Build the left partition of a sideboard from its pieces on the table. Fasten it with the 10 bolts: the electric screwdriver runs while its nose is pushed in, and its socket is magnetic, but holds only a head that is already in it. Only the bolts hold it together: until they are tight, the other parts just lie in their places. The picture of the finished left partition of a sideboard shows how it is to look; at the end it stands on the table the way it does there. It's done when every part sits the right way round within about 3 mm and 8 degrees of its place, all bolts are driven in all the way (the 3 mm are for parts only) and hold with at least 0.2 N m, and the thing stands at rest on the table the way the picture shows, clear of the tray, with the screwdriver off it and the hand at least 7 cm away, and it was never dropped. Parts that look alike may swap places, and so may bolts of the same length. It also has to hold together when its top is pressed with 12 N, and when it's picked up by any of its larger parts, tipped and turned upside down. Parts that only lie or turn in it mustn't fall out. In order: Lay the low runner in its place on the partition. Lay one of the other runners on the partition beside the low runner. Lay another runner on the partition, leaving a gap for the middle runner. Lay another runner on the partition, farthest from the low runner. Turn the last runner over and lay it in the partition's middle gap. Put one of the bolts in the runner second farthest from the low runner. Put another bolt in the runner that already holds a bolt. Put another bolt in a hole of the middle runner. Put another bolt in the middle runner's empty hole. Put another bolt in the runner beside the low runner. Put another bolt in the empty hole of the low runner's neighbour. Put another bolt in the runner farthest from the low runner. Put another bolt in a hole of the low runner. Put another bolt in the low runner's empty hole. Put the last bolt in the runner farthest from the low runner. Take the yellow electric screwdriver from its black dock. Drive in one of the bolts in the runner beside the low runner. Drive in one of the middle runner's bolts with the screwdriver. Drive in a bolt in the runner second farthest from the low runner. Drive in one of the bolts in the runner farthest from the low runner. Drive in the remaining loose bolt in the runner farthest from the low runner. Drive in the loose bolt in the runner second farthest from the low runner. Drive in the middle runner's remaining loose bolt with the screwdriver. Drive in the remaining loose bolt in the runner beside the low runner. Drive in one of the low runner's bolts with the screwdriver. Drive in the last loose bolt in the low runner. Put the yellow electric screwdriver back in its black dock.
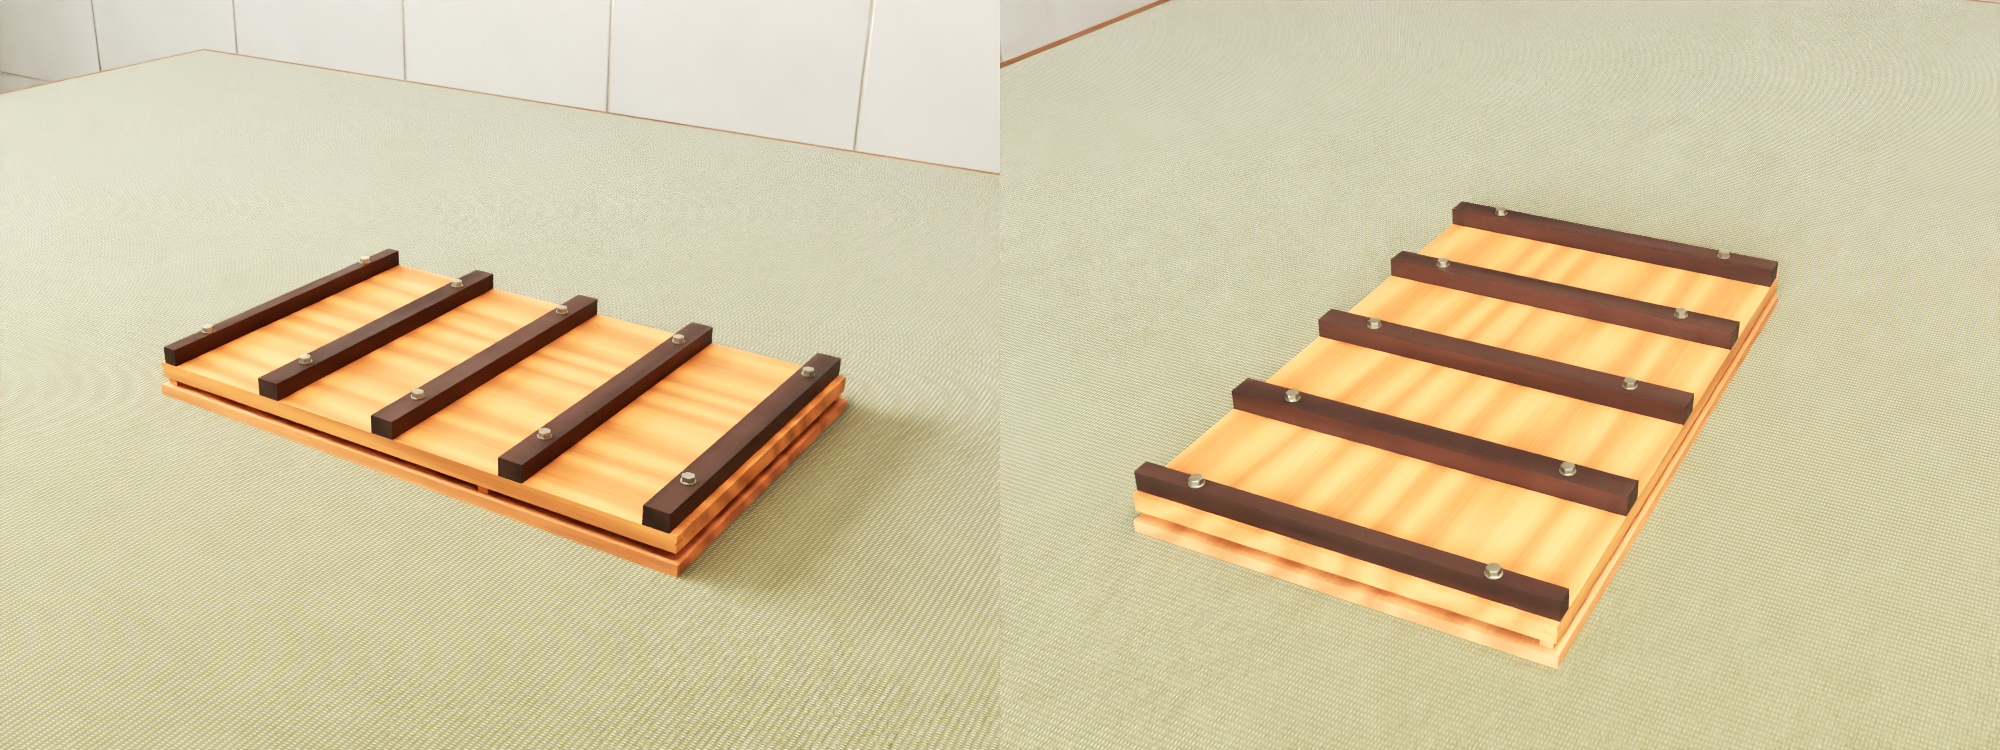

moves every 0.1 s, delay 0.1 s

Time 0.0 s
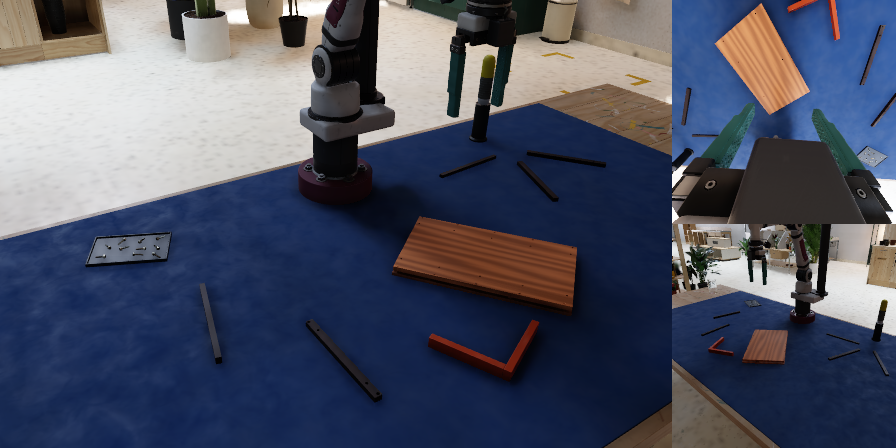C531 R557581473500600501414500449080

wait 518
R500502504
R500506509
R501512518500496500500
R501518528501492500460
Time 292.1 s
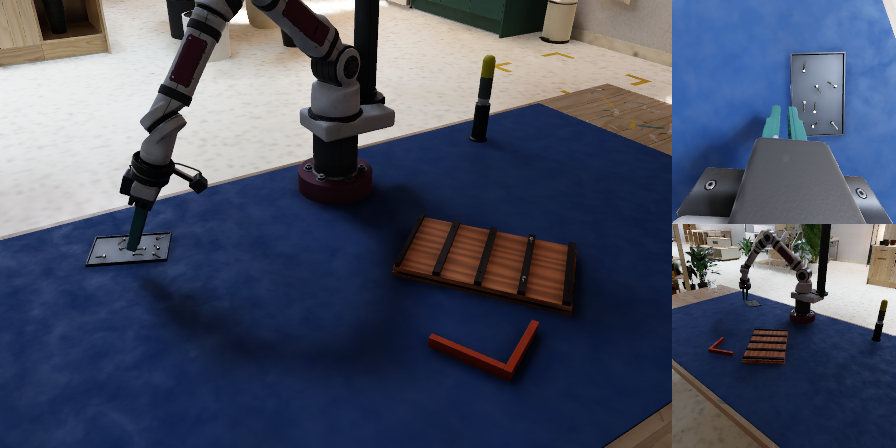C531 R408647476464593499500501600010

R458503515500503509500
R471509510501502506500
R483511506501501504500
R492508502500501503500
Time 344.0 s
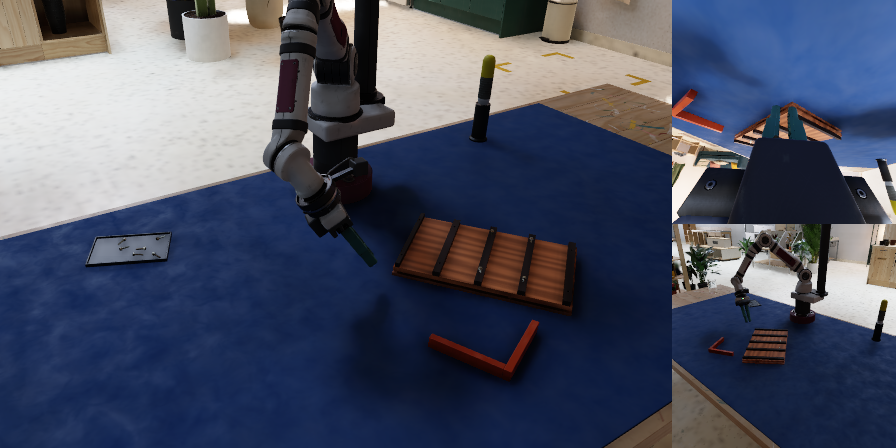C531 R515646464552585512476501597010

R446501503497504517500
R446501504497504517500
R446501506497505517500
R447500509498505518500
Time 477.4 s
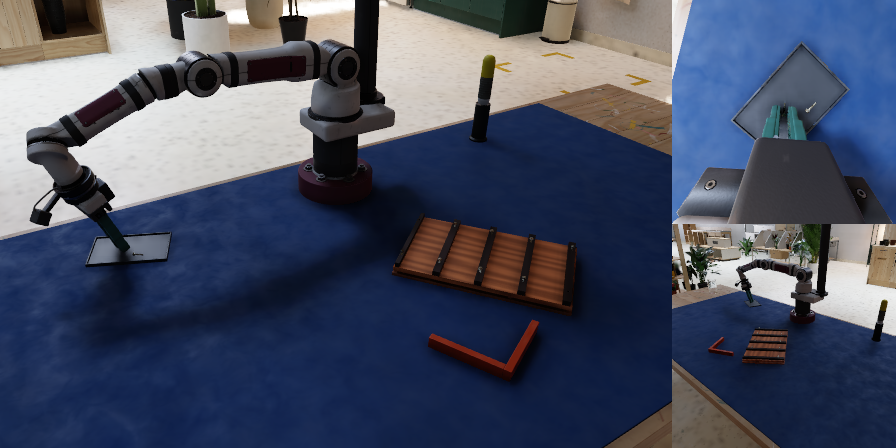C531 R400657489524594524571500429010

R500501500500500500490
hold
hold
hold
hold
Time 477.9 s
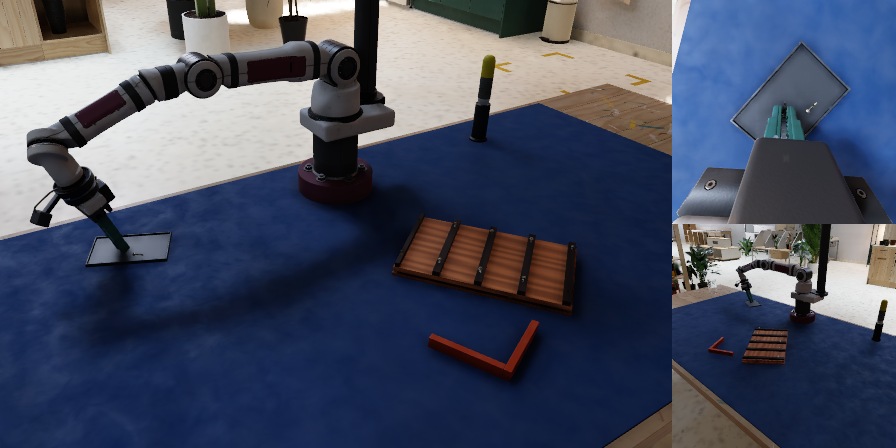C531 R400658489524594524571500429006

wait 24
R500497500
R500491500500498500500
R505482499500492499500
R512473498501484498500
R523476497503478495500
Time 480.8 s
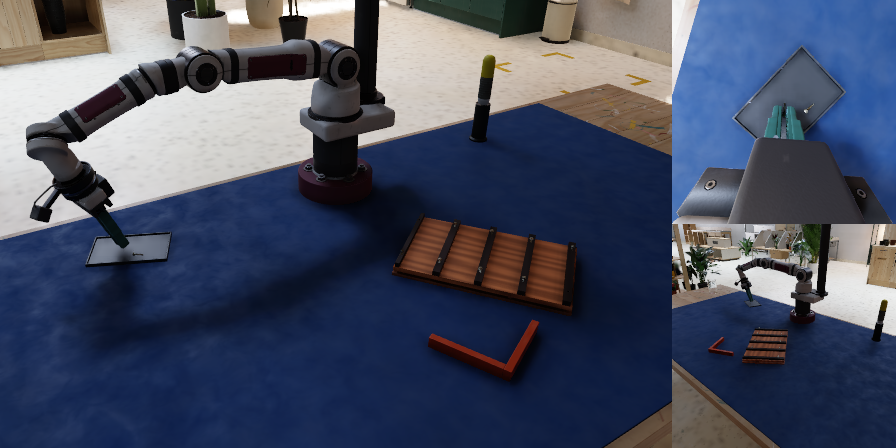C531 R401654488523594525574500433006

R535487496505473492500
R541495495506470490500
R542499496507468489500
R541500496507468488500
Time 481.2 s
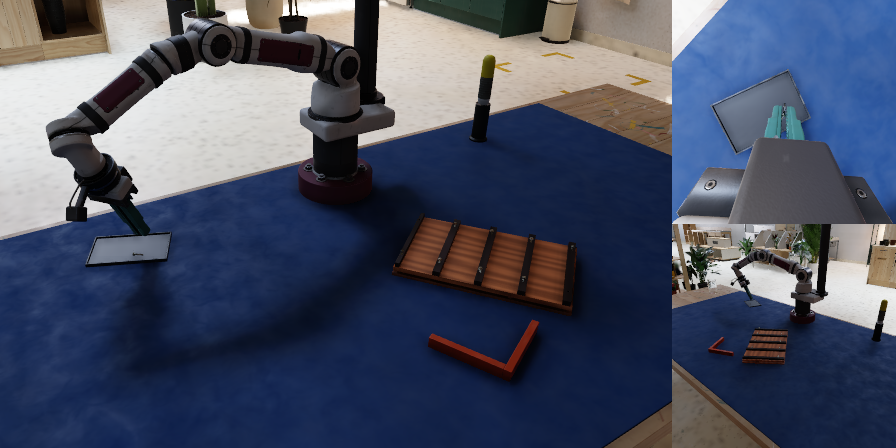C531 R414647487519590539594495466006

R539501497507468488500
R538501497507467488500
R538500498507467488500
R537500499508467488500
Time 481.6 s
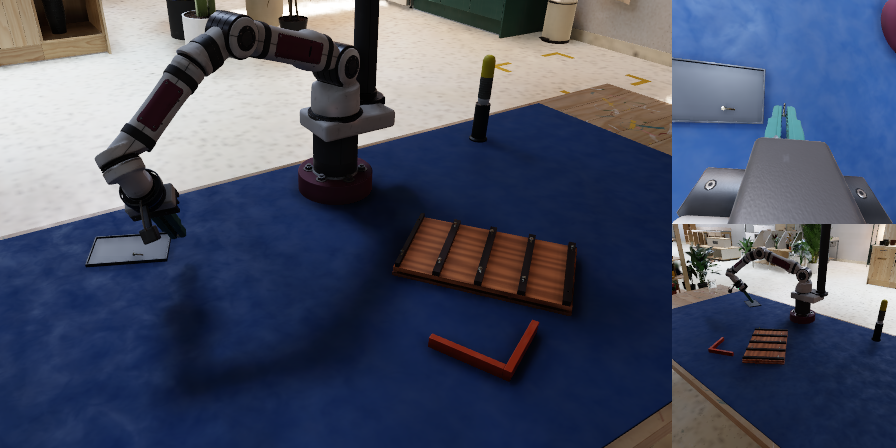C531 R431647486509583555597480513006

R536500500509467488500
R535500501510467488500
R534499502510467487500
R533499503510468487500
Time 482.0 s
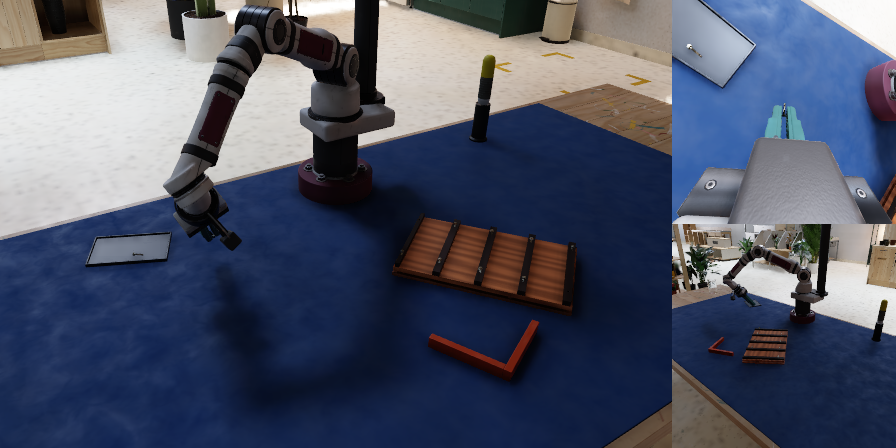C531 R446647486492575566575461554006

R532500504512468487500
R531500504513468488500
R530499505513468488500
R529499506514468488500
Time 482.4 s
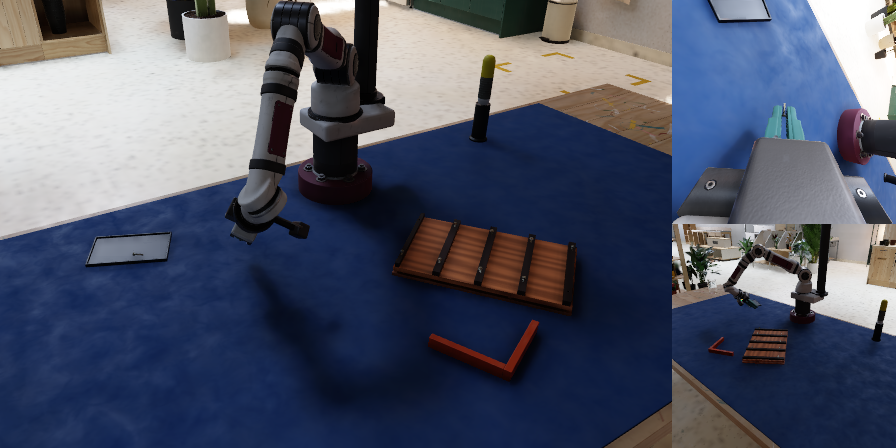C531 R460647487471567569533440573006

R527499506515468489500
R526499506516469490500
R526498506516469490500
R525498506517469491500
